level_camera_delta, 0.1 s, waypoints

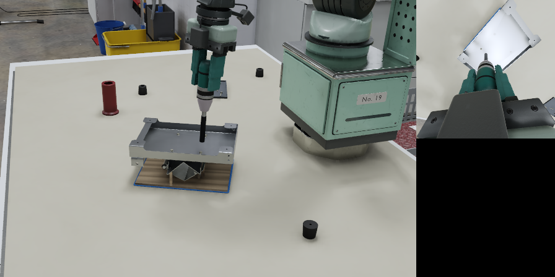R 2 362 984, -9 99 -5, -74 -4 67, 35. Camera 591, 1 45 89, 100 -2 0

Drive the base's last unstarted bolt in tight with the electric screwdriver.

R502499510500482502465
